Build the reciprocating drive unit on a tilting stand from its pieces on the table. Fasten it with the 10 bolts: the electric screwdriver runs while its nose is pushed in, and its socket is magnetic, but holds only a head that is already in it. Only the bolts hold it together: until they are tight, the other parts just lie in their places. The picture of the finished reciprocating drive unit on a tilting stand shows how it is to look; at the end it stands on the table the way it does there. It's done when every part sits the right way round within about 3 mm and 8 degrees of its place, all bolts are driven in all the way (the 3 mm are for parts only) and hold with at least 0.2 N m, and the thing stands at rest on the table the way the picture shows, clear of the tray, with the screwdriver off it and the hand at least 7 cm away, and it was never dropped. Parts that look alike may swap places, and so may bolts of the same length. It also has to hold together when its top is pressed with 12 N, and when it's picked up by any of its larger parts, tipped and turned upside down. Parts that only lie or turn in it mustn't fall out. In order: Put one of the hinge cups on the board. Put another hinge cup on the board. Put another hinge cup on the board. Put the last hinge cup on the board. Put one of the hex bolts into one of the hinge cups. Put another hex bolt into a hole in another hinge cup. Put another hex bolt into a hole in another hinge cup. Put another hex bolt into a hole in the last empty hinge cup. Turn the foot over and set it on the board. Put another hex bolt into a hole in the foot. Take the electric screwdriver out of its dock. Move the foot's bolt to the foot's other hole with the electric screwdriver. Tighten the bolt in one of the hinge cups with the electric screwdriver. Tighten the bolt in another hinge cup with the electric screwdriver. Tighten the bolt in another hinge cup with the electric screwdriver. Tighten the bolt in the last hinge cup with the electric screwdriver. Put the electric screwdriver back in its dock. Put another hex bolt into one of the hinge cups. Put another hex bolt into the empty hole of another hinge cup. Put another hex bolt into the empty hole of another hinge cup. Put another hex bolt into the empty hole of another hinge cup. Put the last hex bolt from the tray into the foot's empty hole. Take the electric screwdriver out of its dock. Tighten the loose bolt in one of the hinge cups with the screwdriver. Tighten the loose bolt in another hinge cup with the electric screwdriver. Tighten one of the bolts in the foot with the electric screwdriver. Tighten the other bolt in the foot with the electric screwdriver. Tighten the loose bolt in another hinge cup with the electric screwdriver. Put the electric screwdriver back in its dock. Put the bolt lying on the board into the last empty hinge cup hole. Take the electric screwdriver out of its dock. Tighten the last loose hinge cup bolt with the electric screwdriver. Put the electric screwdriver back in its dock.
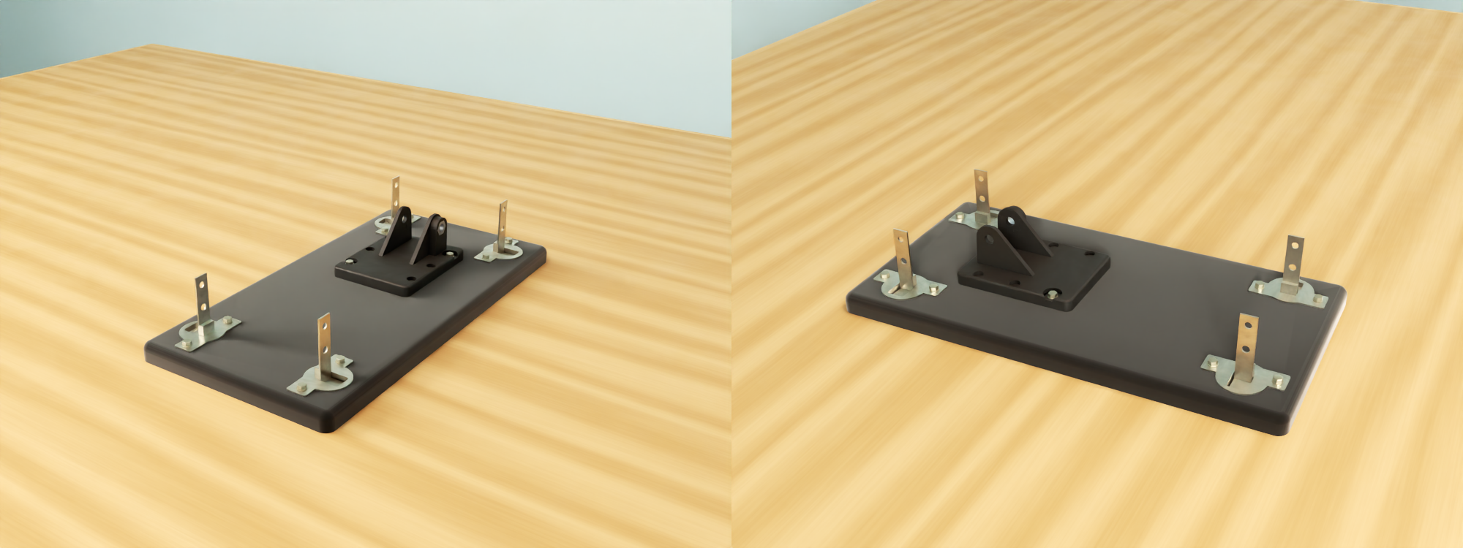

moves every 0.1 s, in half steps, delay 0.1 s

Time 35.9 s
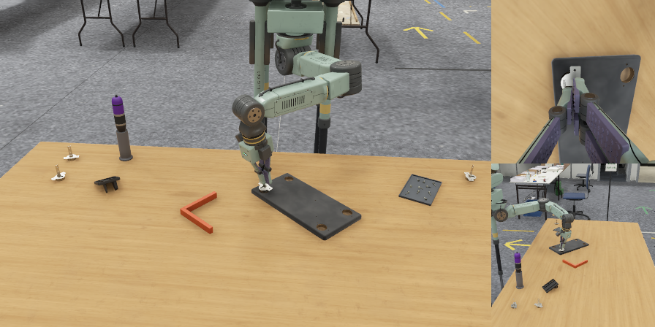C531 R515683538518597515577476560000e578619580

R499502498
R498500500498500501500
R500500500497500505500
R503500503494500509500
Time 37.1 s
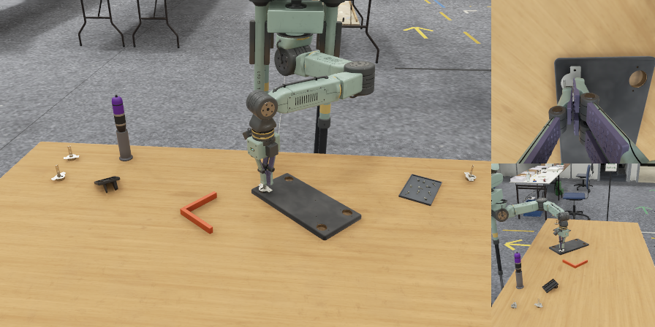C531 R516684540502600502579497562000e592621586

R501504502
R501506502499500504500
R500506500
R500504500
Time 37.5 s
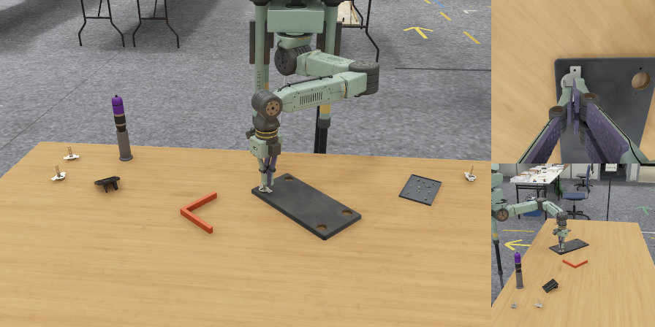C531 R517685540499600500579500562000e594622587

R500504500
hold
R500504500
hold
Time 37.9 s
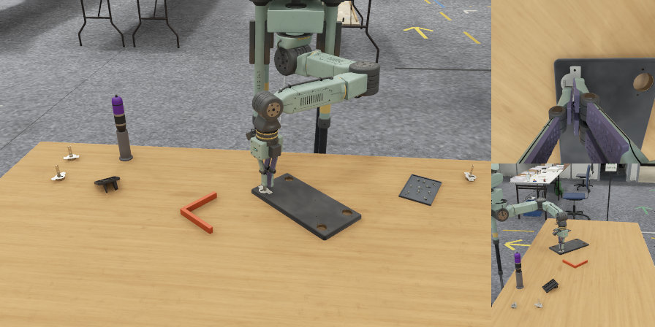C531 R517686540499600500579500562000e594622587

hold
R500504500
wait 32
R500504500500500500514
R500504500500500500512
hold
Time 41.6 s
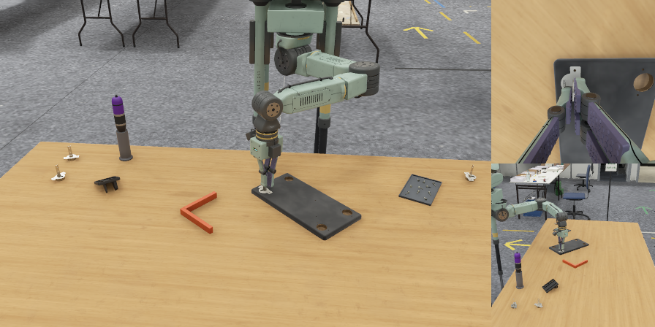C531 R517686540500600500579500562014e594622587

hold
R500494500
R500484500
R502470500
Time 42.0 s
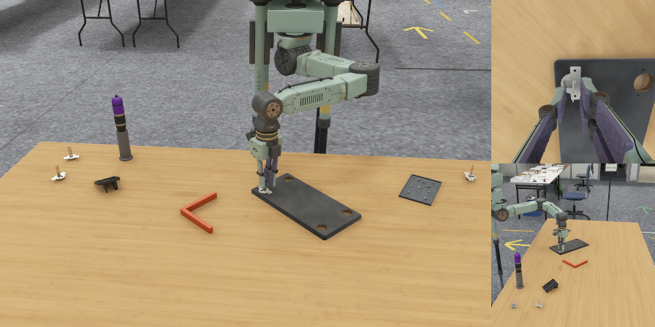C531 R517684540499600500579500562018e594622587

R504454501
R518452502500500500540
R542458504500500500540e527476523
R570474507500500500540
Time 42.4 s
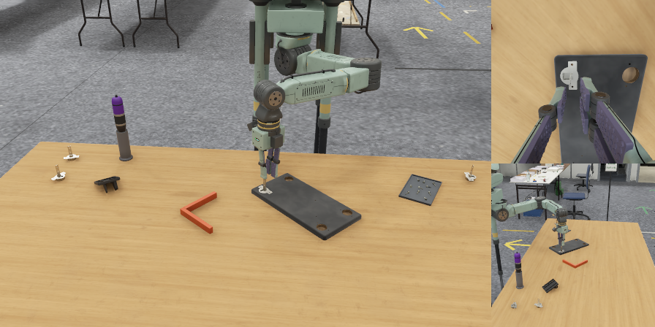C531 R522675541499600500579501562029e597618589

R594484513500500500535
R601490515e567496556
R610492513
R611494509
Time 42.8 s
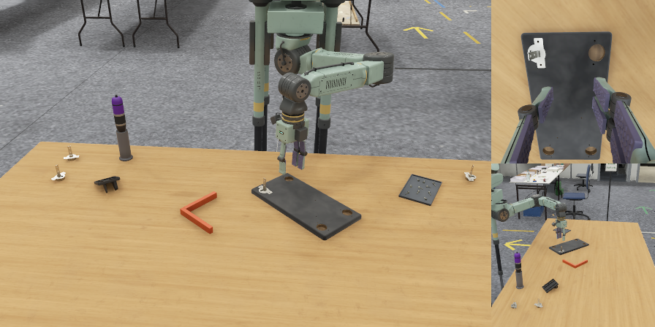C531 R543673543499600499579501562059e610617601

R614498507e555504563
R611496509
R609492510
R606490514502502499500e539496561
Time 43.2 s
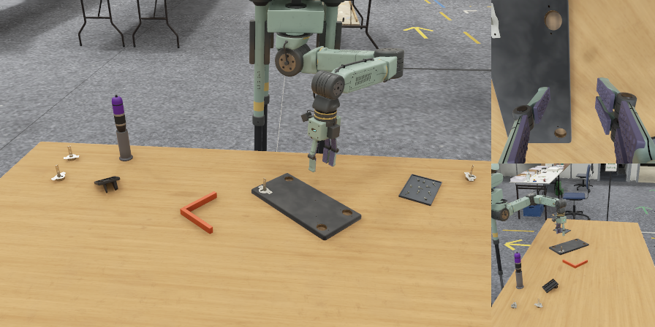C531 R566672545499600500579501562060e622618614

R609492517
R613494518500500498500
R613498511e529504559
R611500509
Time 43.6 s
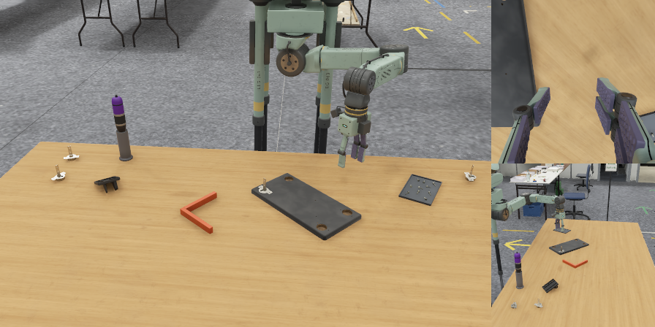C531 R589671547499600500579501561060e629618627

R613498509
R615496512e516500545
R616496516
R609496517
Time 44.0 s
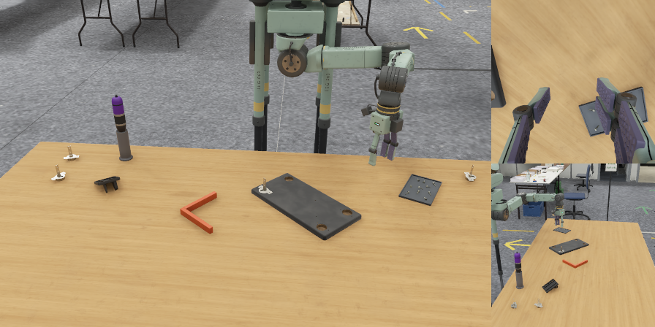C531 R610670549499600500579500561060e632619636

R608494514e509498531
R610494513
R606494512
R606496512e501496511
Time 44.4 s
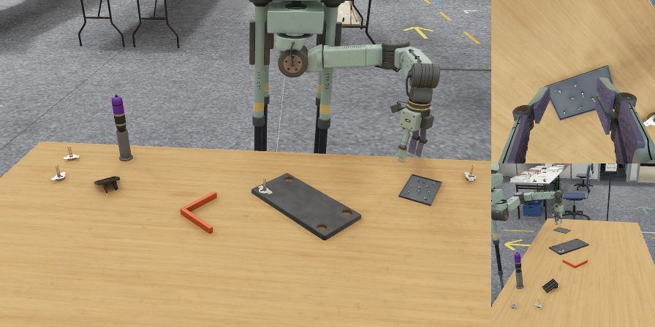C531 R634669552499600500579501561060e634620641

R607496508500502498500
R611496509
R609494510e499496489
R610494513
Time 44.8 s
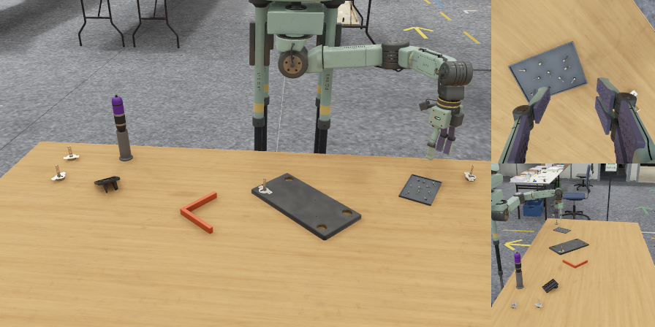C531 R654668554499600501580500561060e634619641

R606492512
R602496511
R600496510
R581498507
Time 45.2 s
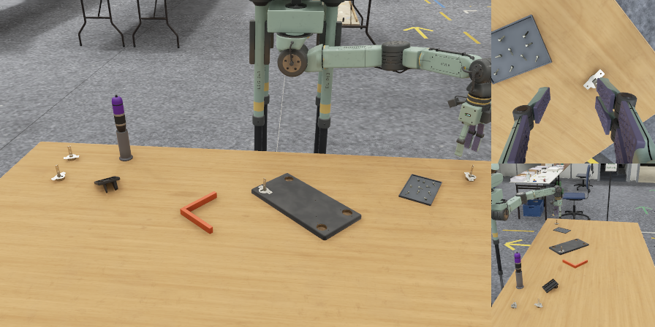C531 R678667556499600500580501561060e631619633

R556500506
R531500501
R513500499
hold
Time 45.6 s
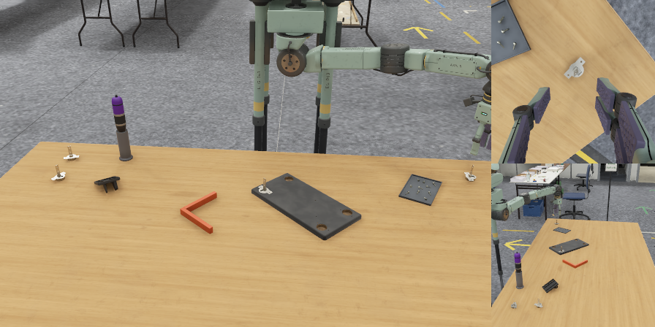C531 R684667557499600500580500560060e629619628

hold
hold
hold
hold
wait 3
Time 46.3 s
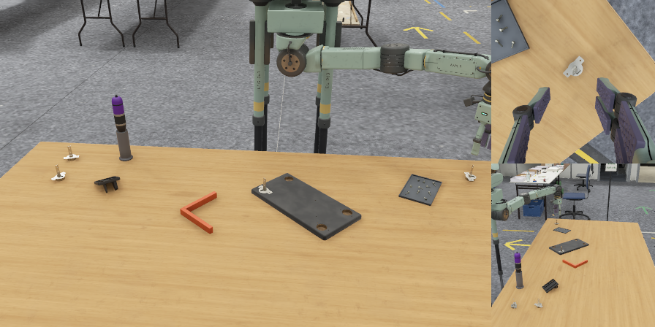C531 R684667557500600500580500561060e629619628

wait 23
R500502502500504500460
R500506502500516500460e502496507
R500512502500530500460
R500520502500546500462
R497528503500558502500
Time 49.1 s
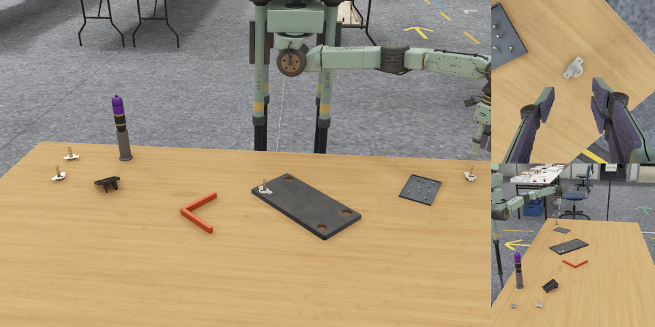C531 R684669557500600500590500544035e630619629

R497530503498564501500
R497528503498562500500
R497526503498556500500e505508514
R497520503500544500500
